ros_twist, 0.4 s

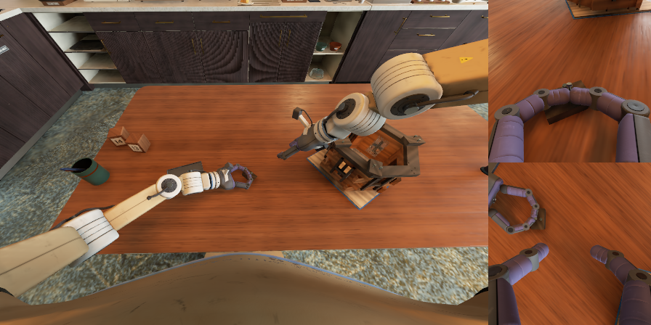R 431 -141 182, 35 35 -87, 71 -71 0, 48, tips 0 -33 146, 0 32 146. L 429 -26 26, 38 -84 -39, -91 -41 0, 0, tips 0 7 130, 0 -6 131. Base. Head 0 55. Camera 93 0 595, 57 0 -82, 0 -100 0

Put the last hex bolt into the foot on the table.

right_twist: {linear: {x: 0.000, y: 0.000, z: 0.000}, angular: {x: 0.00, y: 0.00, z: 0.00}}
right_gripper: {position: 0.048}
right_thumb: {thumb_x: 0.000, thumb_y: 0.000, thumb_z: 0.000}
right_index: {index_x: 0.000, index_y: 0.000, index_z: 0.000}
left_twist: {linear: {x: -0.003, y: 0.005, z: -0.004}, angular: {x: -0.44, y: -0.20, z: -0.01}}
left_gripper: {position: 0.000}
left_thumb: {thumb_x: 0.000, thumb_y: 0.000, thumb_z: 0.000}
left_index: {index_x: 0.000, index_y: -0.003, index_z: 0.000}
cmd_vel: {linear: {x: 0.000, y: 0.000}, angular: {z: 0.000}}
head: {pan: 0.00, tilt: 0.00}
